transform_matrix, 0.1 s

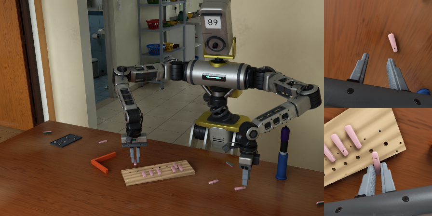R 473 -237 59, 0 0 -100, 50 -87 -1, 12. L 454 261 67, 0 0 -100, -100 -8 0, 36. Base. Camera 1764 563 829, -84 -43 -33, -45 89 -2
right matrix: 0.868 0.496 -0.004 0.473 0.496 -0.868 0.004 -0.237 -0.001 -0.005 -1.000 0.059; gripper: 0.012
left matrix: 0.080 -0.997 0.002 0.454 -0.997 -0.080 0.000 0.261 0.000 -0.002 -1.000 0.067; gripper: 0.036
base: 0.000 0.000 0.000

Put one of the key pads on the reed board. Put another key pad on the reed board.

right matrix: 0.769 0.639 -0.004 0.472 0.639 -0.769 0.003 -0.199 -0.001 -0.005 -1.000 0.053; gripper: 0.010
left matrix: 0.209 -0.978 0.002 0.452 -0.978 -0.209 0.000 0.314 0.000 -0.002 -1.000 0.067
